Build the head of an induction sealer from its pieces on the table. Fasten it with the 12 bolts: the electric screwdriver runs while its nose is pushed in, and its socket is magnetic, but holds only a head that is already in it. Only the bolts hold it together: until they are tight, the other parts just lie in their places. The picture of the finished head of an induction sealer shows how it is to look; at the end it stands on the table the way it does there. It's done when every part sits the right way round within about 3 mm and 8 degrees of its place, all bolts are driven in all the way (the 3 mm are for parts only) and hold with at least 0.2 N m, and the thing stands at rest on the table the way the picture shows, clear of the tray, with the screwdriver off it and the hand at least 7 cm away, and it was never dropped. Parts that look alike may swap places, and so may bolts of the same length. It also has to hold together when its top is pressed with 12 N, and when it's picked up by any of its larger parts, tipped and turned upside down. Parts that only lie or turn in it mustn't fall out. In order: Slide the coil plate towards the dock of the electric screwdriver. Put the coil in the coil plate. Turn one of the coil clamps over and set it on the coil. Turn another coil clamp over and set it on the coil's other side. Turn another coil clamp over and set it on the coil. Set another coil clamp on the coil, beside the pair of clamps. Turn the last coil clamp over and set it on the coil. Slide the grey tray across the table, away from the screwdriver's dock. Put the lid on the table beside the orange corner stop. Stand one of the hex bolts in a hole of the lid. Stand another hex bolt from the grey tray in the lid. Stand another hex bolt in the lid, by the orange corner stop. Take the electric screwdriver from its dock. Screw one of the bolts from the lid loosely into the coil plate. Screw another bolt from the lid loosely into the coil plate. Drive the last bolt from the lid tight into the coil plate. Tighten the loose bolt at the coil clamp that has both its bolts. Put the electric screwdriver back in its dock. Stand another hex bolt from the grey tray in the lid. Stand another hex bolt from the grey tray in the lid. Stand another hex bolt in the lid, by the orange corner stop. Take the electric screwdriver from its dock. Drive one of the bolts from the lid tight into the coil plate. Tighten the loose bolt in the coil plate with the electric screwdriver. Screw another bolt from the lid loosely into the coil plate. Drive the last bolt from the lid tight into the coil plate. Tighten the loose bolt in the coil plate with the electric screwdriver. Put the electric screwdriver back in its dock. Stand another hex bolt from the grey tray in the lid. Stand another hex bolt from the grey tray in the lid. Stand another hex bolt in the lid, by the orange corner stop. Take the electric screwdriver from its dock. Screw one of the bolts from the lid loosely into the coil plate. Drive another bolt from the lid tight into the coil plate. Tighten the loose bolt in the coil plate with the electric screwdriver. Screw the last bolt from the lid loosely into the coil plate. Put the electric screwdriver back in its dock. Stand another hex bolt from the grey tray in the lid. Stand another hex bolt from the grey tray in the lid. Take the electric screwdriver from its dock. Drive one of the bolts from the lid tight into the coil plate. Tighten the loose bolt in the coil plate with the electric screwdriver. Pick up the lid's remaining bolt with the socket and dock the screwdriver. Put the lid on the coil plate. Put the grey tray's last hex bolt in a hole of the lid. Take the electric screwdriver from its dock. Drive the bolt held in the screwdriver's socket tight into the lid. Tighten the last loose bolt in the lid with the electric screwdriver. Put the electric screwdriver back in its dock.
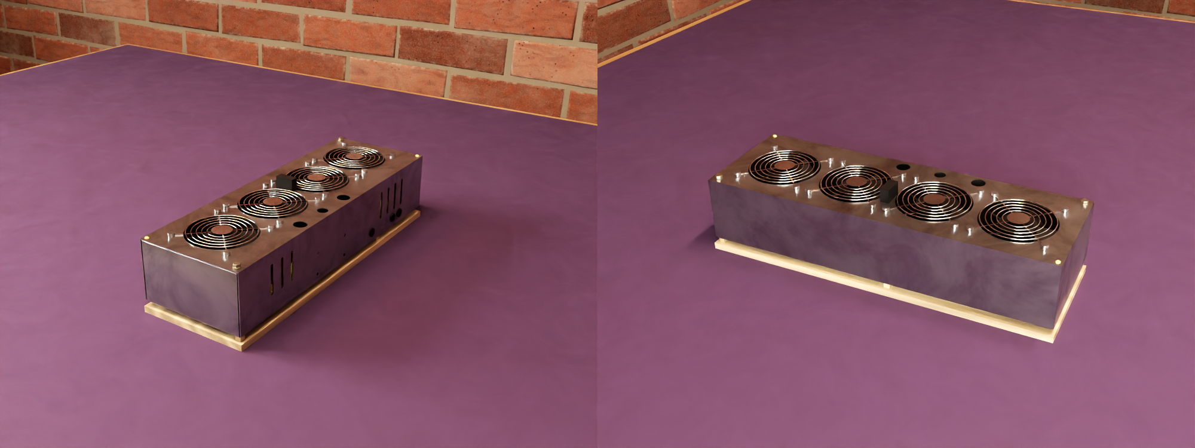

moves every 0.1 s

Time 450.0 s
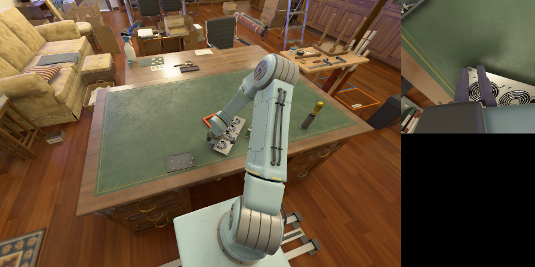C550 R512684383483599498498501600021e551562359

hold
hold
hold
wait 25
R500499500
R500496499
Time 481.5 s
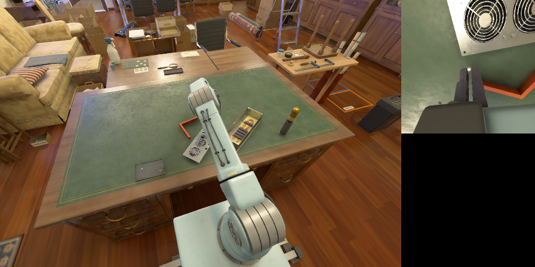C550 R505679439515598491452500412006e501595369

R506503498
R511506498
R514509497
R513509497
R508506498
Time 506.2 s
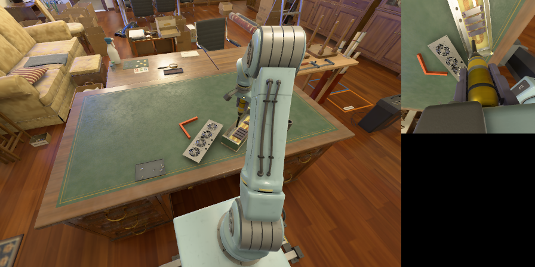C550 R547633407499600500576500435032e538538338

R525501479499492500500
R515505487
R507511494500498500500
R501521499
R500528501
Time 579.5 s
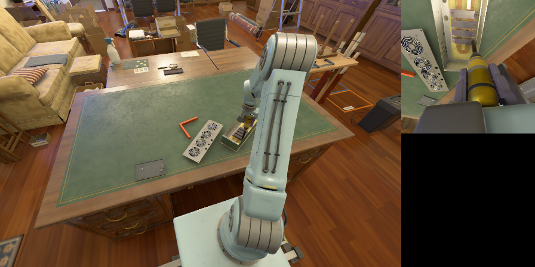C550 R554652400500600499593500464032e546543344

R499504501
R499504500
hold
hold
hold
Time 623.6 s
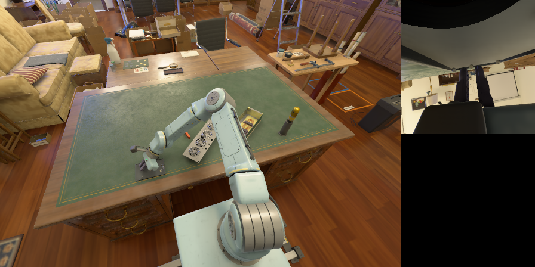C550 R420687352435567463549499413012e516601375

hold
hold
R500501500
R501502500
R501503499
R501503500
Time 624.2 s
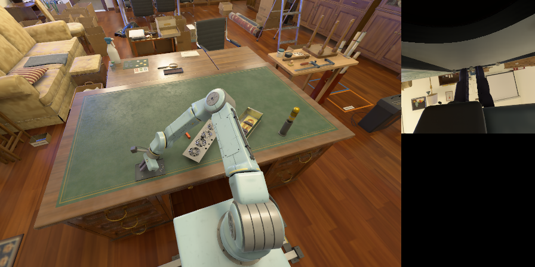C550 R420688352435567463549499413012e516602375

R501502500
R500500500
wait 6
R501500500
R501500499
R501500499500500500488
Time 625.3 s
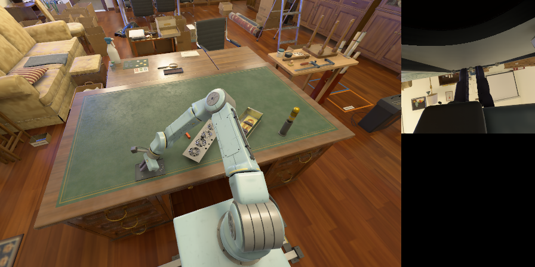C550 R420688352435567463549499413012e516602375

hold
hold
hold
hold
hold
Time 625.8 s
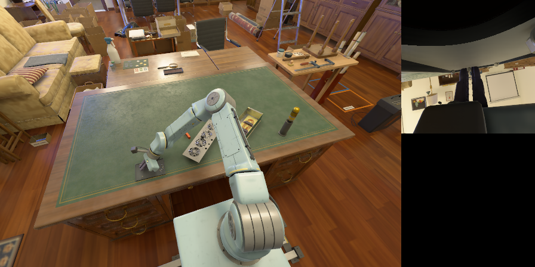C550 R421688352435567463549499413006e516602375

hold
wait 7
R500497500
R501493499
R508488500502502497500
R517485503504504493500
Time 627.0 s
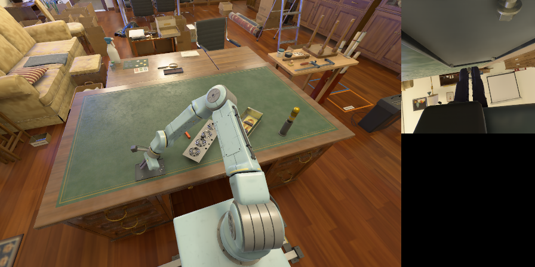C550 R423684352437569466547499412006e517597374

R531488505506506487500
R544493506507508482500
R551497507508510479500
R554499508509512478500
R556500509508512477500
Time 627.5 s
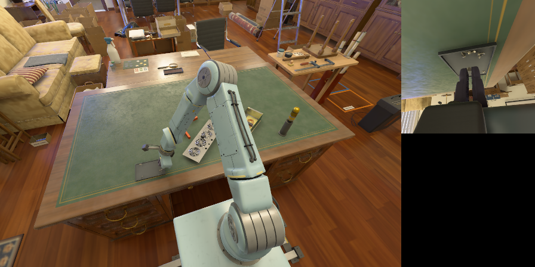C550 R448682356461591487530499405006e510567360

R558499509506512475500
R558498508505512475500
R557496507505511475500
R556496506504511476500
R551497505502511477500e465496473
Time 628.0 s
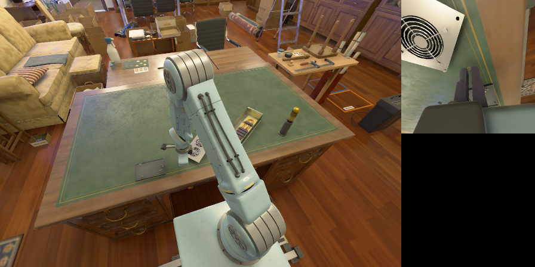C550 R479680360502600499509499400006e491551340

R541498504501508482500
R528498503501505487500
R514499502501503493500
R505500501
hold
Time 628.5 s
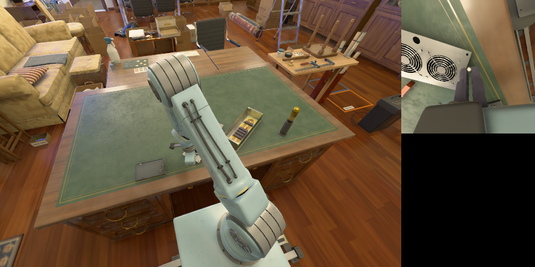C550 R489679361518598500502500400006e483552334

hold
hold
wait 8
R504502500
R508504500
R510506500
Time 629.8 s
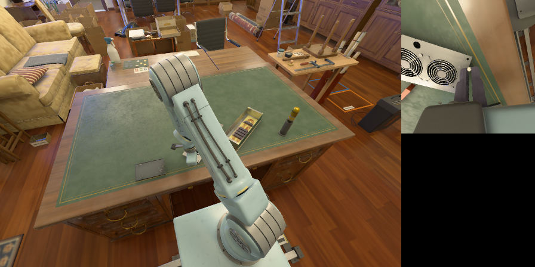C550 R492680361518598500502500400006e483552335

R510507500
R507506500
R503504500
R501503500499500500500
R500503501
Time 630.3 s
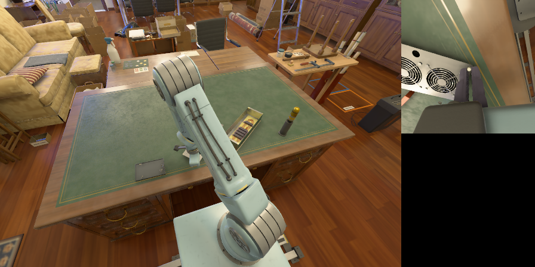C550 R494683362518598499502499400006e484554338

R500502501
R500501500
R500501500
R500502501
R499501501
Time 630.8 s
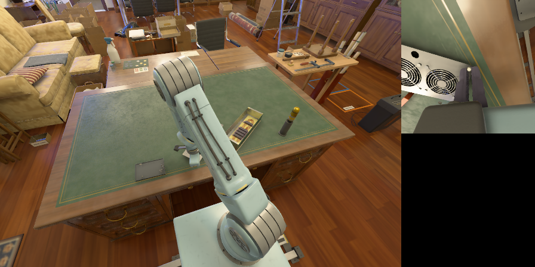C550 R494684362518598499502499400006e484555339

R499500500
hold
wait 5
R500501500
hold
R500502500
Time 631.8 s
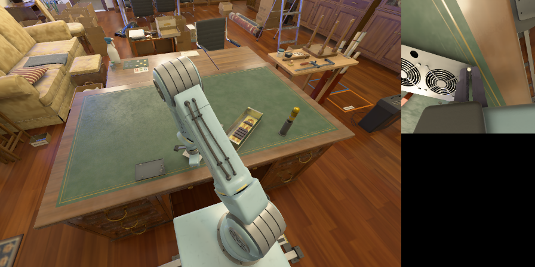C550 R494684362518598499502499400006e484555339

R500502500500500500515
R500501500500500500506
hold
hold
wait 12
R500500501
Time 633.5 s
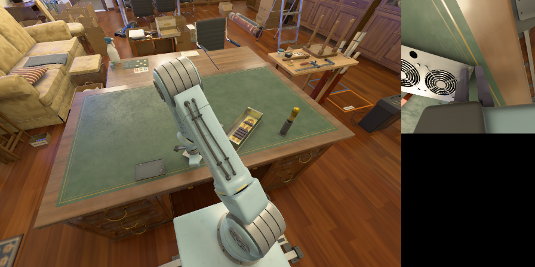C550 R494684362518598499502499400012e484556339

R500497501
R500494500
R498491499
R496490499500500501500
R487493497500501505500
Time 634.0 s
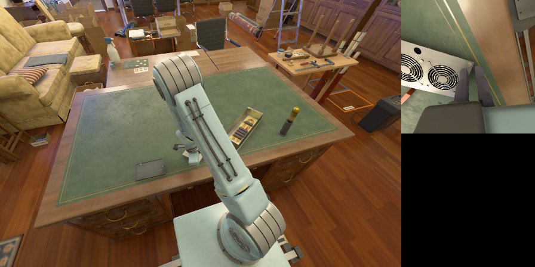C550 R493681362518598499502499400012e485553337

R475498493500502508500
R462502489501504512500
R452506485501505515500
R451508484501506519500
R455507486501506523500
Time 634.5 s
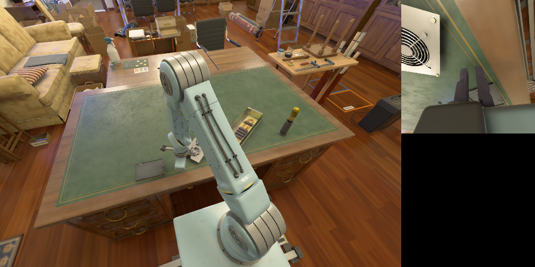C550 R472682355493600500494500400012e490552341

R465505490502505526500
R474502494503503526500e553524543
R477501495503502526500
R477500494503501529500e556543542
R479498495503500531500
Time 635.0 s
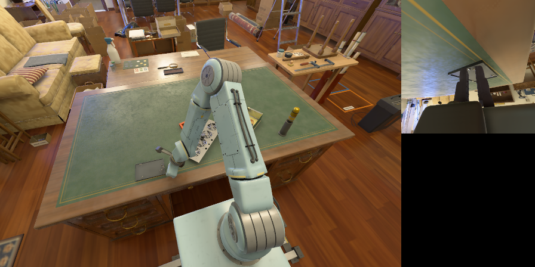C550 R457684351448585506488500401012e515567362

R483496496503500526500
R488497498502501518500
R494499498501500509500
hold
R500500500500500501500
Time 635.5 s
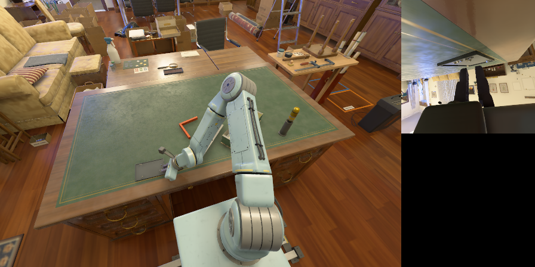C550 R451683350427568508488499401012e530583371

R500500500
hold
hold
hold
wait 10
R499500500500496500500
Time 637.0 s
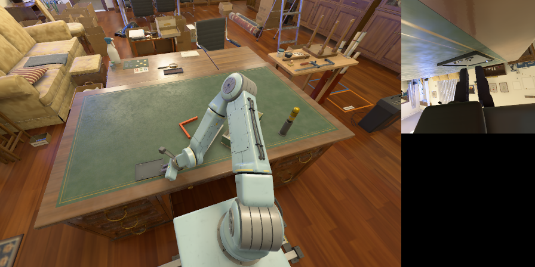C550 R451683349427568508489499401012e531584372

R497500500500490500500
R495500499500483500500
R494500498500476500500
R494500498500473500500
R495500499500473500500
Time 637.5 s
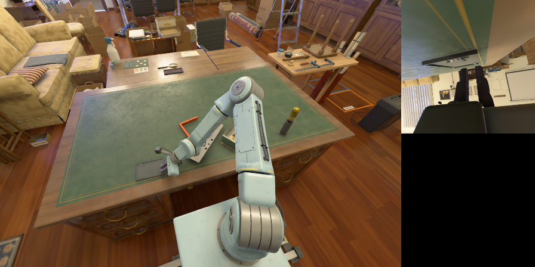C550 R448683349429567479528499404012e538588373

R495500500500474500500
R496500500500474500500
R496500499499472500500e502530505
R496500499499471500500e485517504
R495500499499468500500e469506504
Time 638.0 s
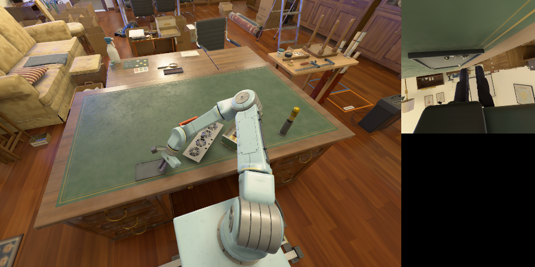C550 R446683349449567446572500431012e543604376

R495500499500464500500e456499502
R495500499500463499500
R495500499500463499500
R496499501500463499500
R496500502500463499500
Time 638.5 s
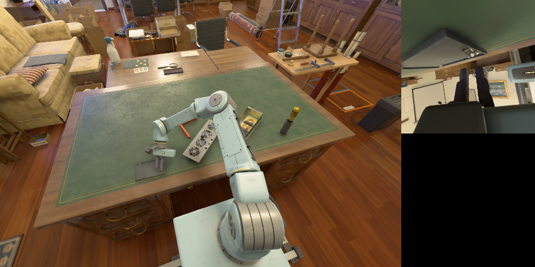C550 R444682349490567426599500486012e518605375

R495500503500463500500
R496500503500463500500
R496500503500465499500e450501483
R496500504500468499500
R497500503501475499500
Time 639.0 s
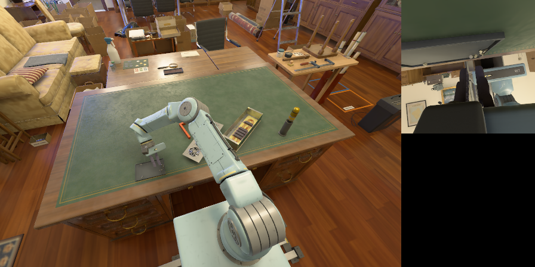C550 R442682352540566436585500553012e491606367

R498500502501483499500
hold
R499500500500497500500
hold
hold
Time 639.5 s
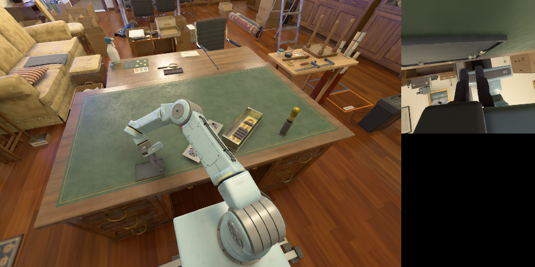C550 R442682352547566441578500562012e485605364

hold
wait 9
R501501499500501500503
R503505496500503500500
R505508493500504500497
R506509491500505500500
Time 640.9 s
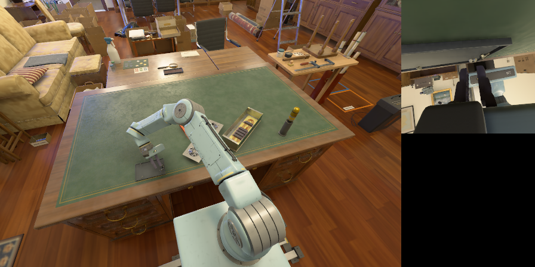C550 R443684351545566440580500560014e487606365

R506508491500505500500
R505506493500503500500
R503504496
R501502498
hold
